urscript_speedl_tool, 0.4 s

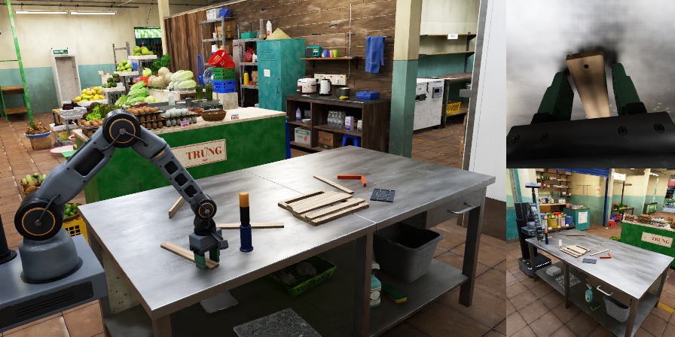R -172 641 1159, 0 100 -1, -66 -1 -75, 48. Base. Camera 1415, -1 28 96, 100 4 0

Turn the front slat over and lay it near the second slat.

speedl(in_tool([0.000, 0.000, 0.004, 0.00, 0.00, 0.00]), a=5)
rq_move(232)
set_base([0.000, 0.000, 0.000])
